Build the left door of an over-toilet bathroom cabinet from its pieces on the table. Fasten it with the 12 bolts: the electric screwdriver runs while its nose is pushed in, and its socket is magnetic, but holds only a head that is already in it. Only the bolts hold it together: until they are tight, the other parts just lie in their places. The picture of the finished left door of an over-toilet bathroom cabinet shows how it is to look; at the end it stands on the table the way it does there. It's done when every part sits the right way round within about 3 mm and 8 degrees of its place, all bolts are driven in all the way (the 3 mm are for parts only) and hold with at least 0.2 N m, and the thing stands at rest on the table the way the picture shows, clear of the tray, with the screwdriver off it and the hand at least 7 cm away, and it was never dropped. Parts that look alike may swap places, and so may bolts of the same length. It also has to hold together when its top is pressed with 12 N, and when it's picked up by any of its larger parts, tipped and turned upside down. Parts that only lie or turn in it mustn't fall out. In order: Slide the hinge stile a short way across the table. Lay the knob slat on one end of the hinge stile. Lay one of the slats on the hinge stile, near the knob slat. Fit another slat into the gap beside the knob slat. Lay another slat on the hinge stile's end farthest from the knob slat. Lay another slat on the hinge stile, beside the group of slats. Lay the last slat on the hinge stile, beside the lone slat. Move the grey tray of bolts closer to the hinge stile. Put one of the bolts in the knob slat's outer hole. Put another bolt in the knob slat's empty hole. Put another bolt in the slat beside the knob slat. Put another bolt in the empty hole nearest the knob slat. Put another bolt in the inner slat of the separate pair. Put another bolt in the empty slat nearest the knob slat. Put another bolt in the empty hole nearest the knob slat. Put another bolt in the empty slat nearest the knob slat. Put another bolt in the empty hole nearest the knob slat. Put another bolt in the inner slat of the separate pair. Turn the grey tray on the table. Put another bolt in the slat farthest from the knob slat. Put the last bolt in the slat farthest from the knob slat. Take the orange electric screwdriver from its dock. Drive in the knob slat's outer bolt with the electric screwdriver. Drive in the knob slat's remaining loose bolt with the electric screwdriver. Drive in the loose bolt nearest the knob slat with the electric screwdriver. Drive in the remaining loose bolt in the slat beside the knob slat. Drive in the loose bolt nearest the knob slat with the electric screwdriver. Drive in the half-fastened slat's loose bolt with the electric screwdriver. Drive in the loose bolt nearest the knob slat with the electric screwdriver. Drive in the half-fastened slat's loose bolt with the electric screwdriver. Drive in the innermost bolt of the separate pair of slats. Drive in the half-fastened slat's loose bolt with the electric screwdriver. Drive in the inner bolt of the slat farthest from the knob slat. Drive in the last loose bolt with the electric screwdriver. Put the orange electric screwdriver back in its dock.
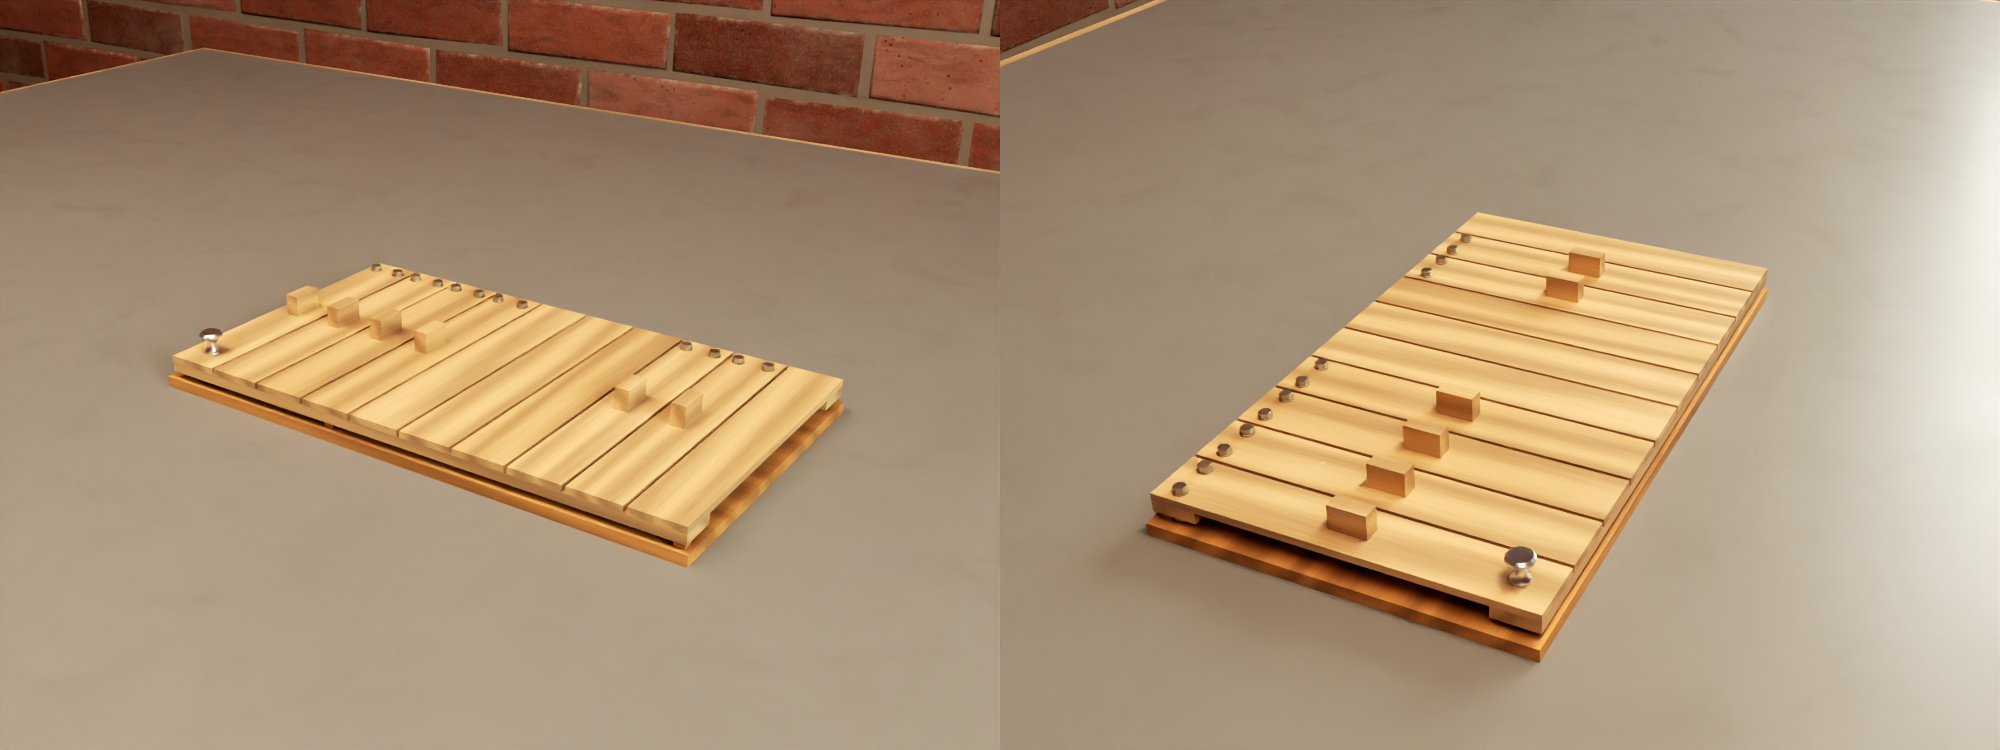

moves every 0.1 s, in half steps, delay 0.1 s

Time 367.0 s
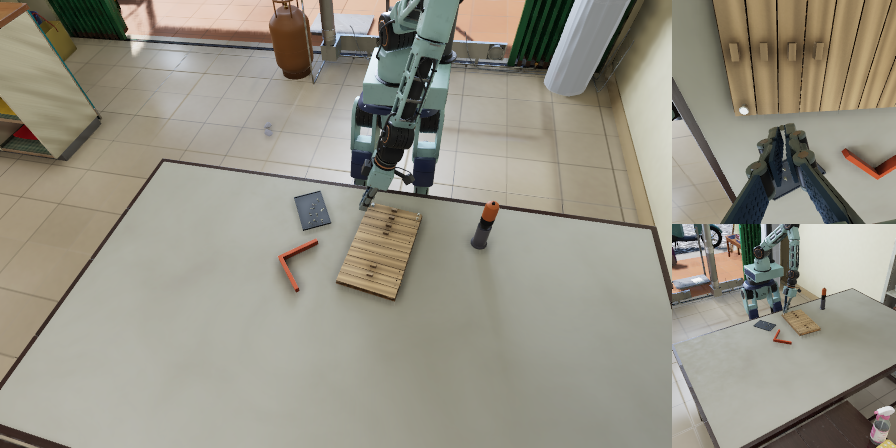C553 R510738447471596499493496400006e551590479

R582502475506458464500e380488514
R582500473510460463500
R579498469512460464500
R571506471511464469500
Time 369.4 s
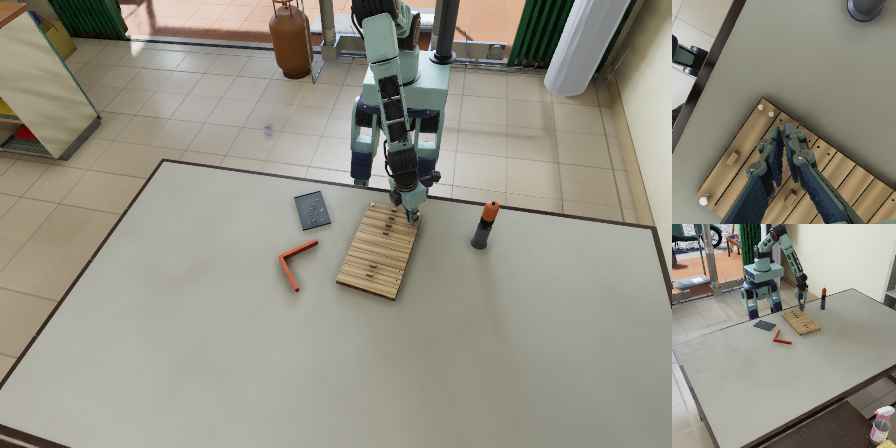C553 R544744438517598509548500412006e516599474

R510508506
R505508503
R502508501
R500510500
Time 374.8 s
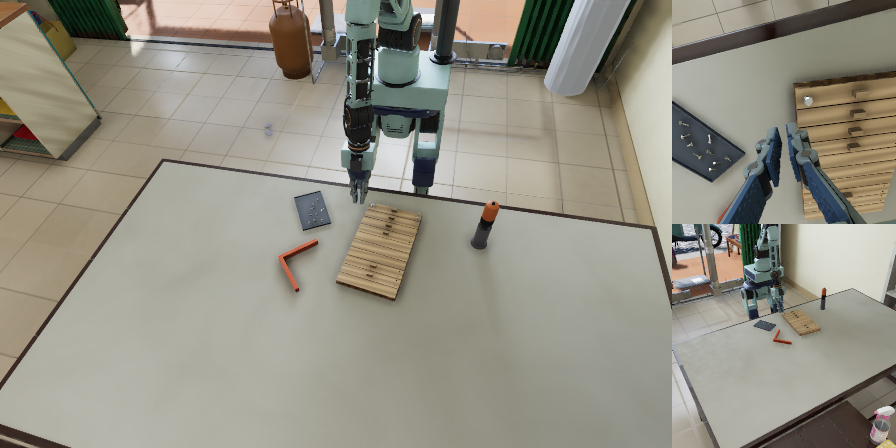C553 R500738458497597478599499483011e512584491

R412500537478452501500
R408504536477452499500
R414508536481454496500
R428508535482460494500
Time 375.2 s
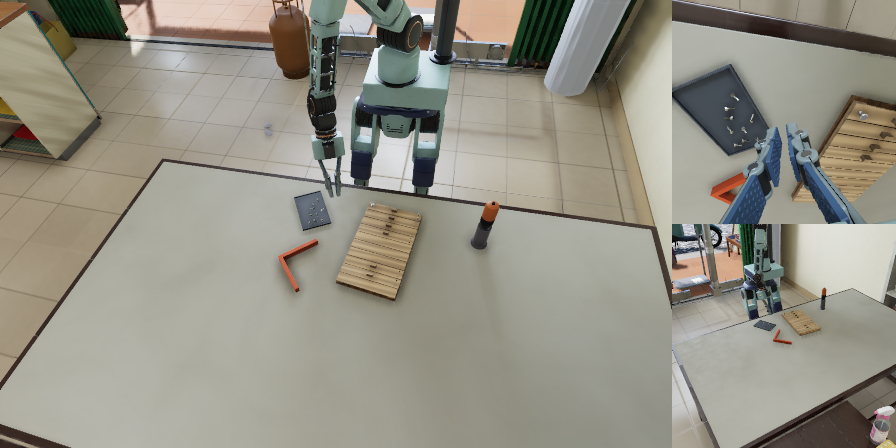C553 R477739467509591461597501525011e489589500

R445508529486470495500
R460510522491478496500
R478510511496488499500
R489508505498496500500
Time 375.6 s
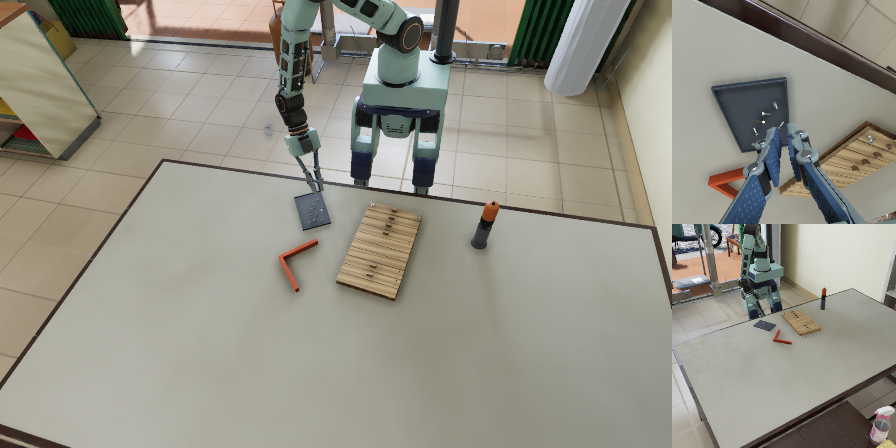C553 R466741473522587456589500545011e480596503

hold
hold
R500500500
hold
hold
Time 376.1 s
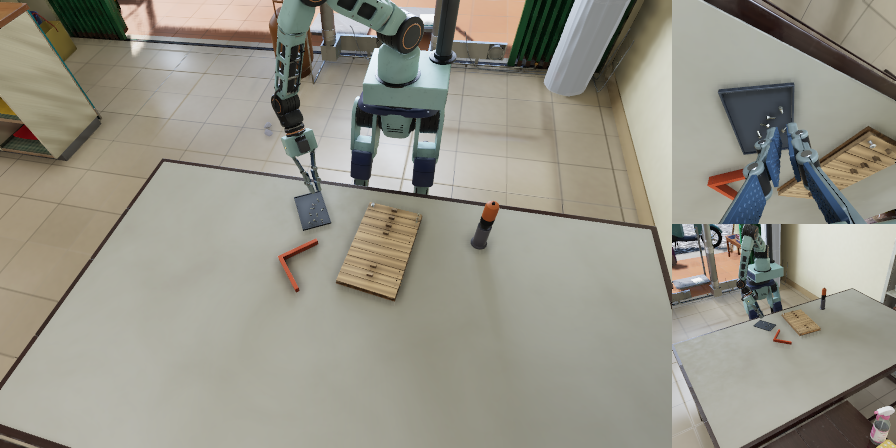C553 R465741473522587455589501545011e479597503

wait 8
R500502500495500497500
R500506500490500494500
R499512502484500491500
R500518500474498487500
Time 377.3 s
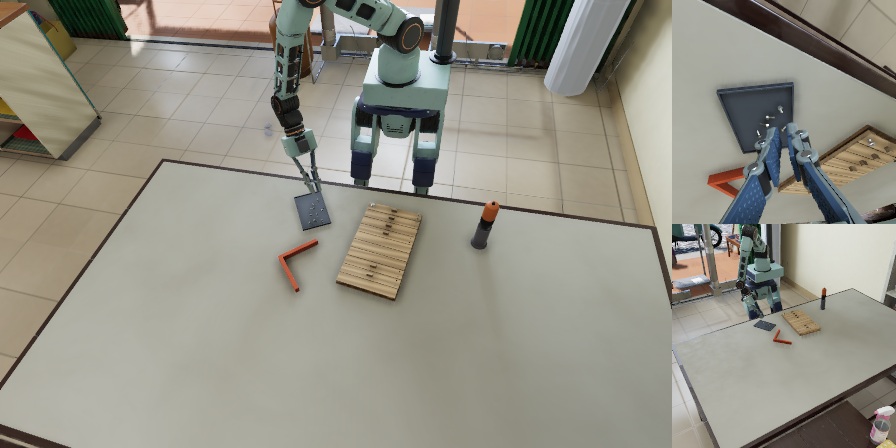C553 R465742473524585453589500545011e477598505

R500524502465500483500
R499528502462500480500
R500528502465500481500
R502526501472500486500
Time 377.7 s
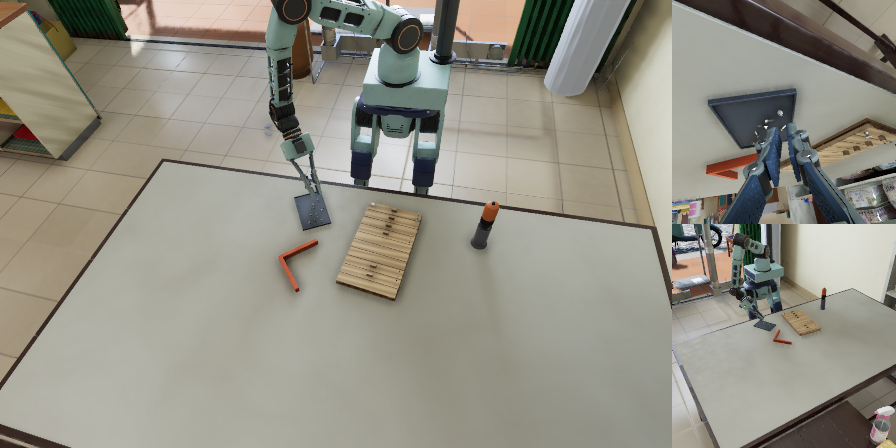C553 R465747473533568435589500546011e463613513

R502520501482502492500
R500516502491502496500
R500512500
R498506499
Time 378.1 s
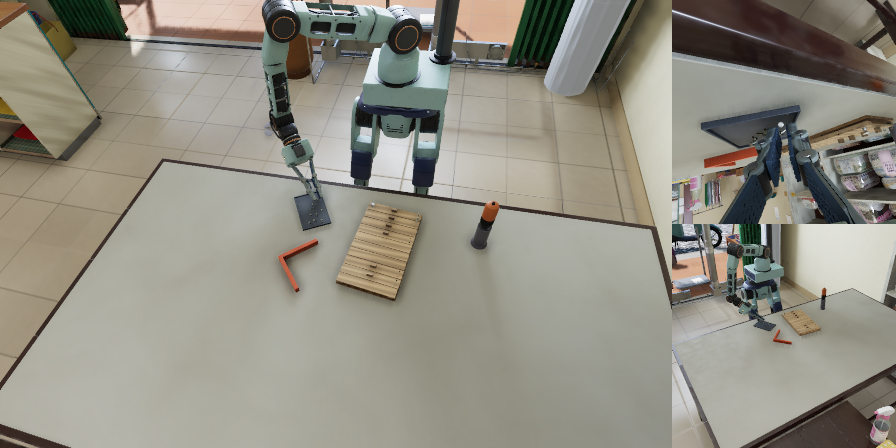C553 R465752474538555425589501545010e455627520

hold
R500502500
hold
hold
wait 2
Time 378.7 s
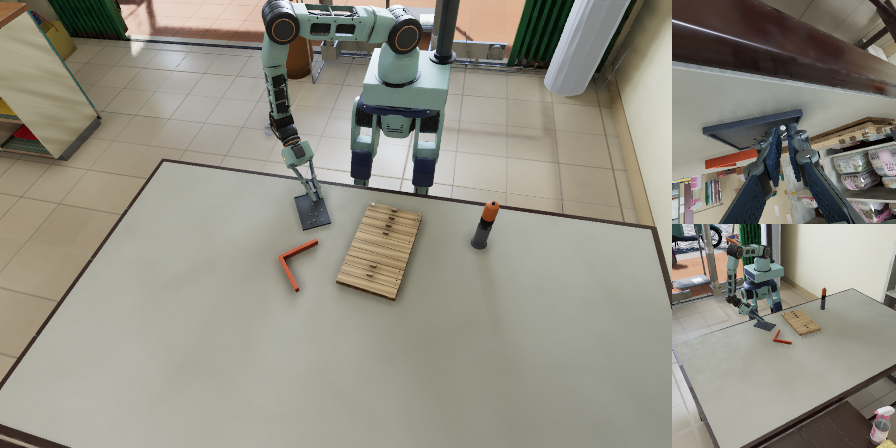C553 R465753473538555425589501545011e455627519

R500502500500500500495
R500502500500500500495
R500502500502500500495
hold
R500500500500500502500
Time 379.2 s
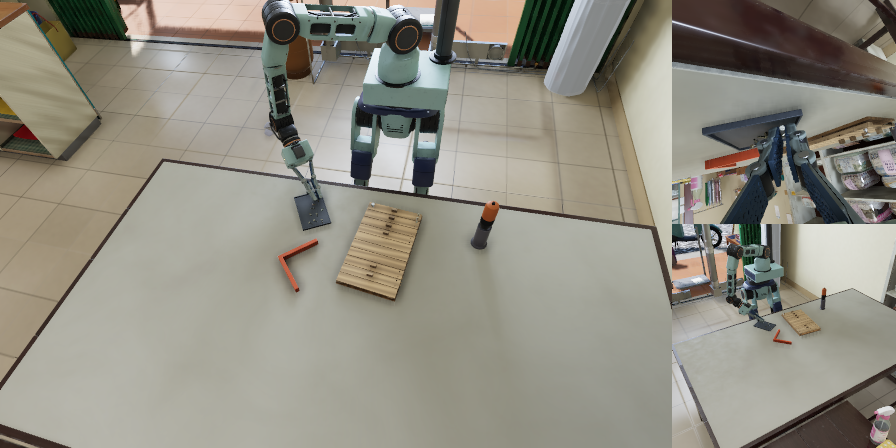C553 R465753473538555425589500545006e455627519

hold
hold
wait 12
R500498500
R500494500
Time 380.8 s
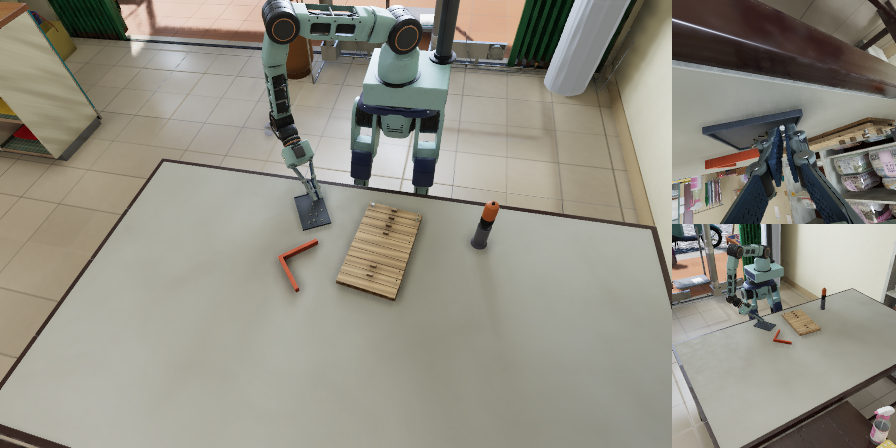C553 R465753473537555425589501545006e455627519

R502486500
R502472500
R507464496502500501500
R519460492507502503500
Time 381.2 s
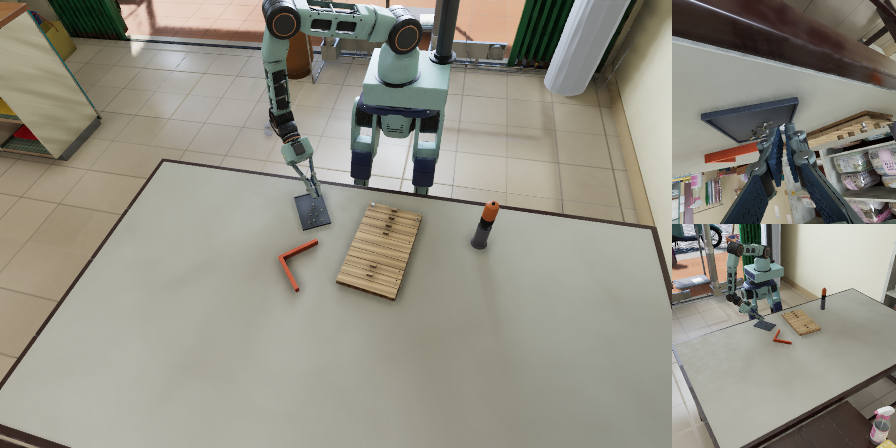C553 R466748473537555425589501545006e456623519

R533462484514506505500
R552464476521510510500
R568472468526512513500
R583484460532512513500
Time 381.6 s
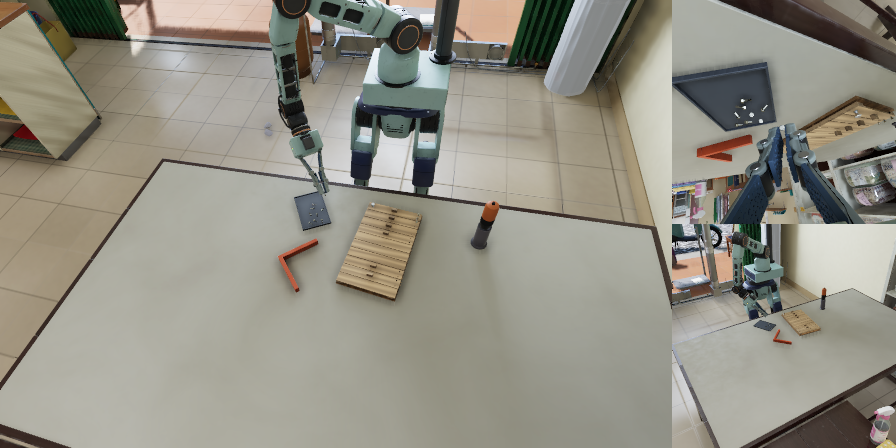C553 R475740469529566431592501540006e465608515

R590496456536514512500
R596500453538516512500
R593500452540516511500
R593500450540516511500
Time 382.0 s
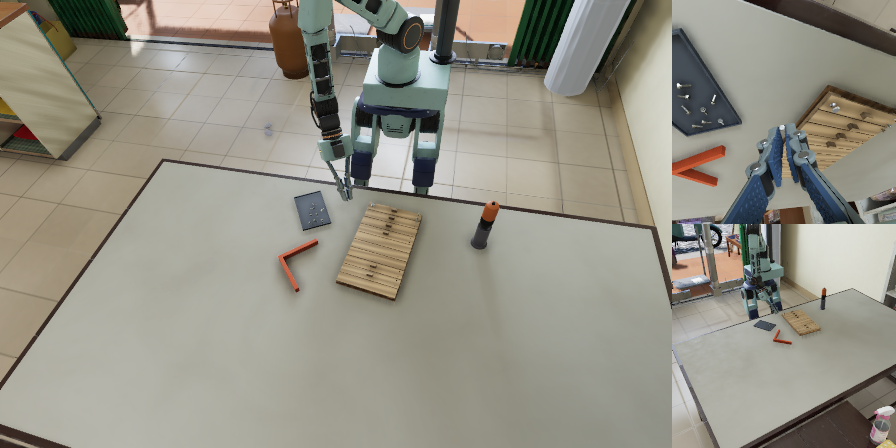C553 R497739458514587452596500528006e492589498

R594500447540518511500
R594498443539518509500
R594496443541516507500
R590496446540516505500
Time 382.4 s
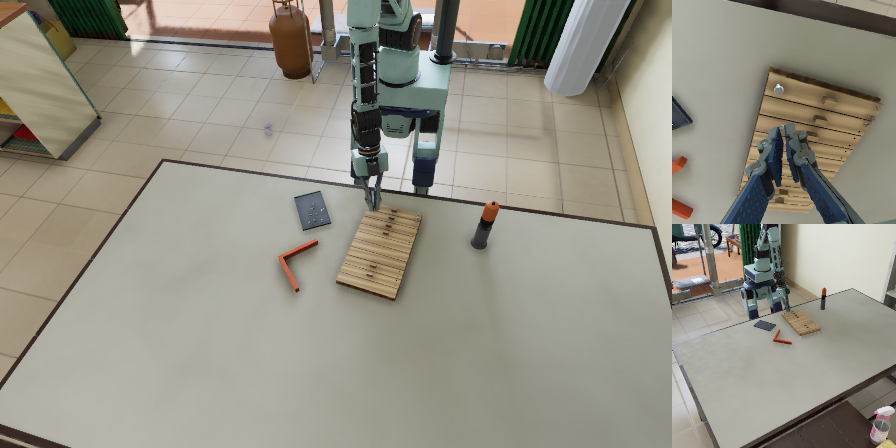C553 R516738448504597476599500516006e512585489

R587500449538516505500
R586506453538516504500
R577510461533514501500
R561514469527510500500
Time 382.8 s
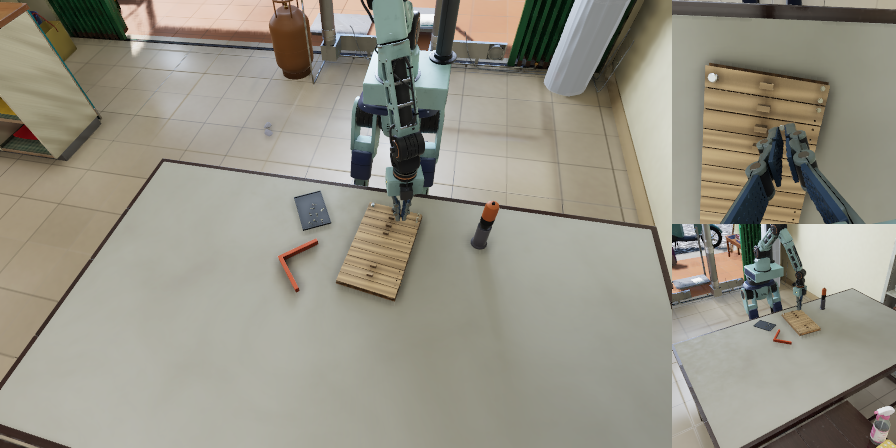C553 R538738436500600508600500503006e523595476

R544516477518508500500
R529518485512506499500
R515516492506504501500
R505514497
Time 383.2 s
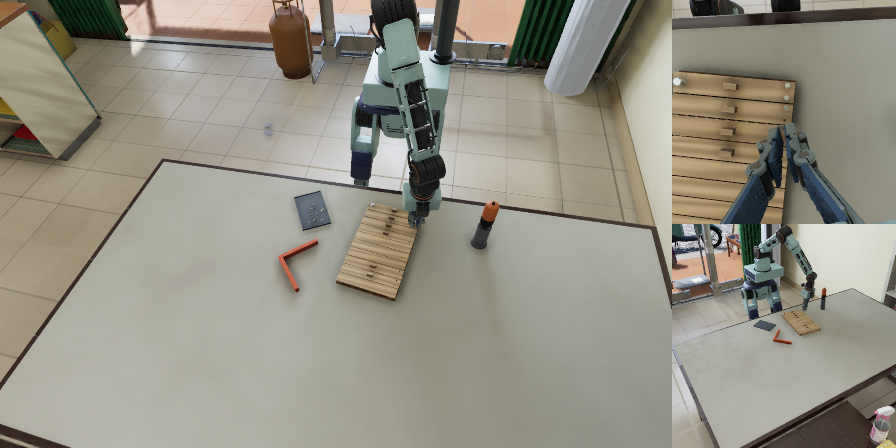C553 R545741432500598519600500498006e526602470

R500510498
R498506499
hold
hold
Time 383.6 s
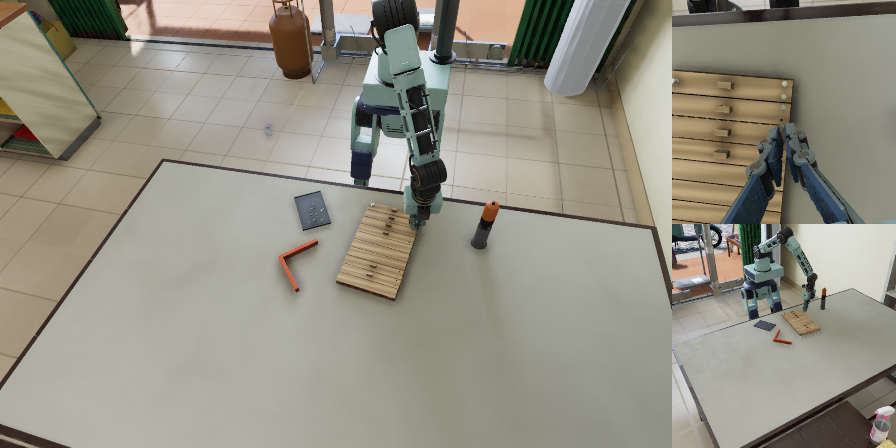C553 R545743432500598519600500498006e526605468

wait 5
R500500500502500500500
hold
hold
R501504506
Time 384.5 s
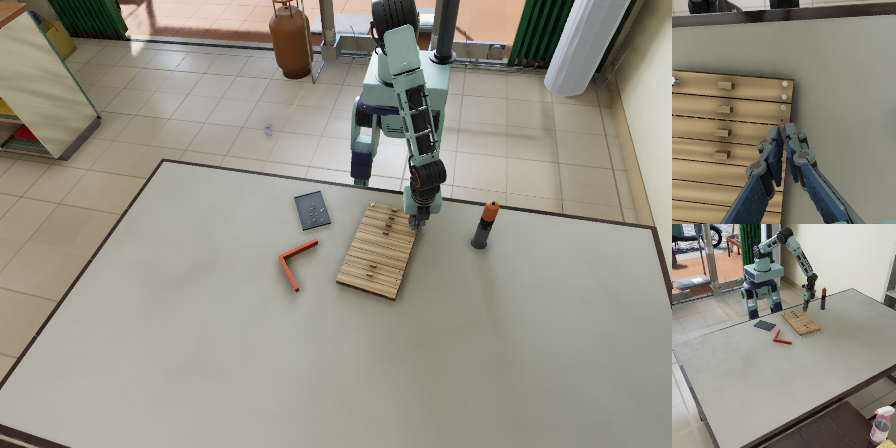C553 R545743432500598520600500498006e526605468

R502510510
R500510510
R497508507
R497508505
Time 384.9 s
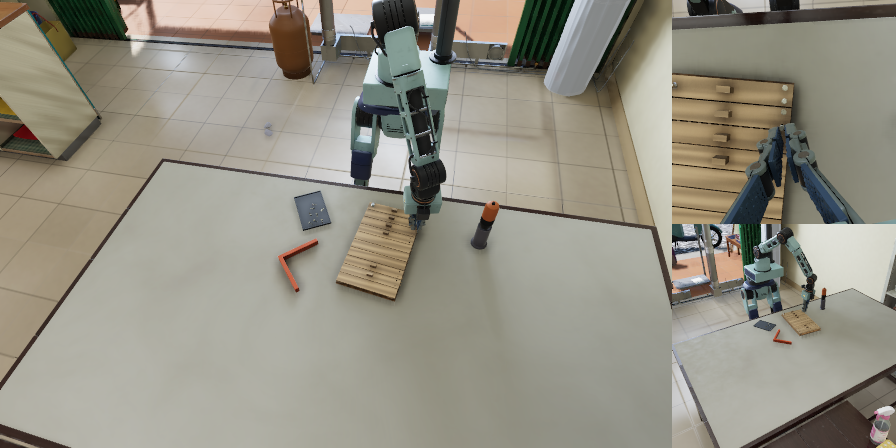C553 R545745434500598520600500498006e526605468

R499508502
R500510498
R501508498
hold
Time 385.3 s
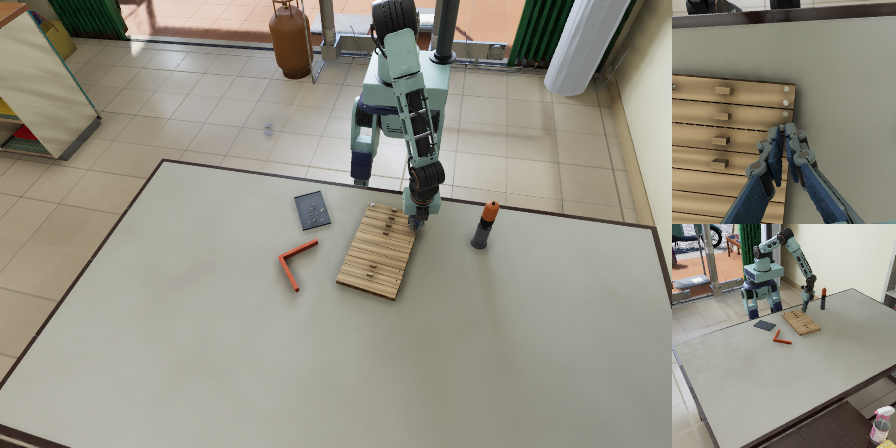C553 R545746434500598520600500498006e526606467

R500506500
hold
hold
hold
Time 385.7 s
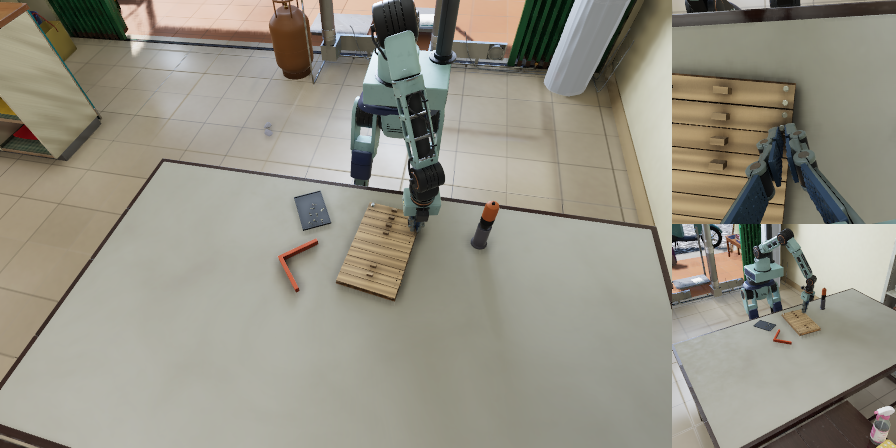C553 R545747434500598520600500498006e526607467

R500500500500500500505
hold
hold
hold
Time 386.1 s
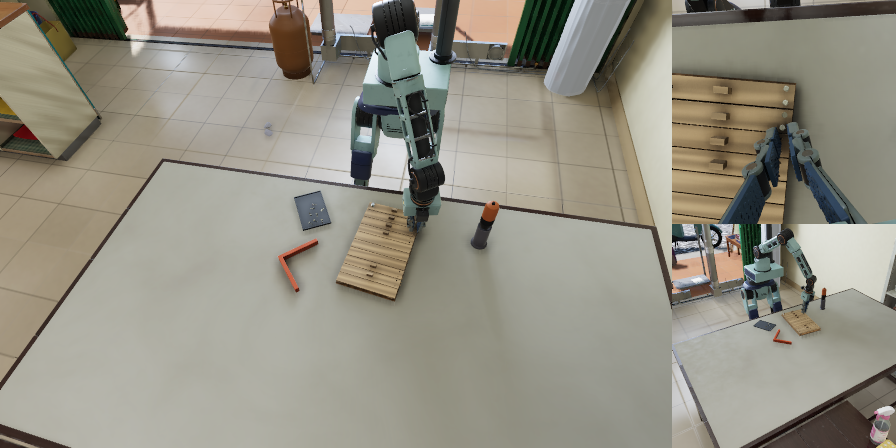C553 R545747434500598520600500498011e526607467

hold
hold
hold
hold
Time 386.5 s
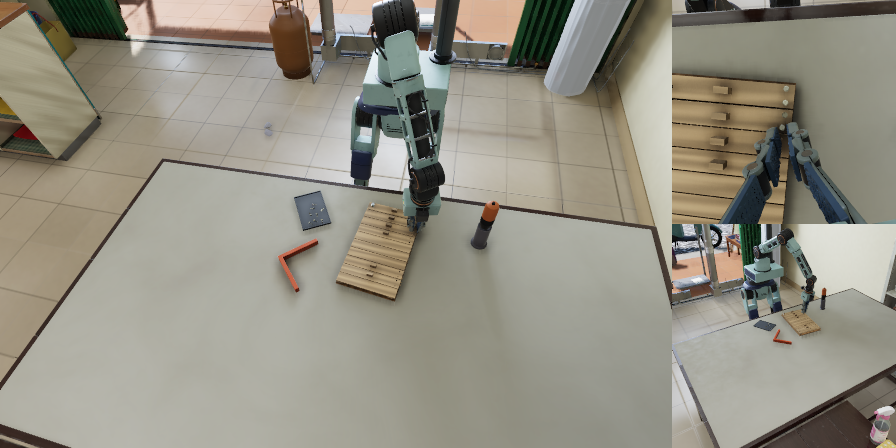C553 R545747434500598520600500498011e526607467

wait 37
R500498500
R500492500
R495482503498500500500
R486470503496498501500
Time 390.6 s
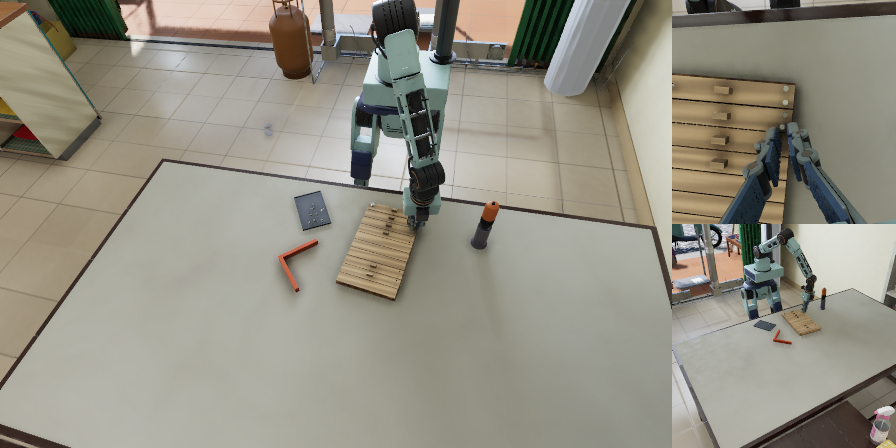C553 R544745434500598519600500498012e526605468

R470466505492498500500
R451470511487498499500
R430478516481496498500
R410486519475492500500
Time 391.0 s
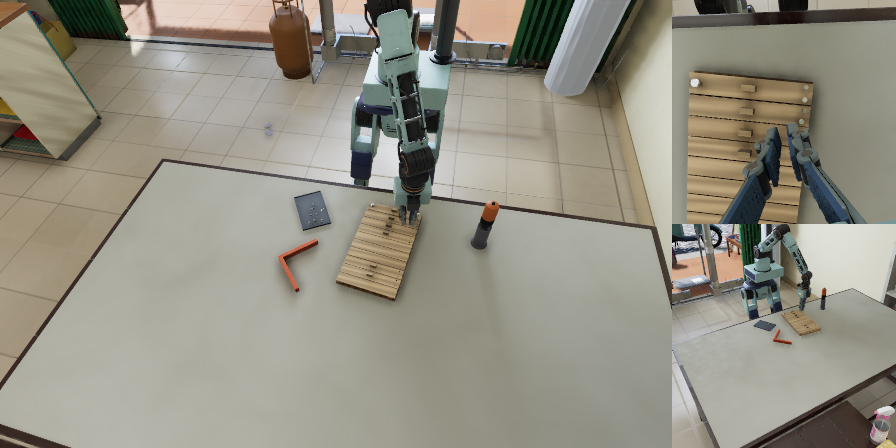C553 R534739436500600509600500500011e521596476

R403492523473492500500
R403494523471494499500
R403496523471494499500
R396498522471492499500
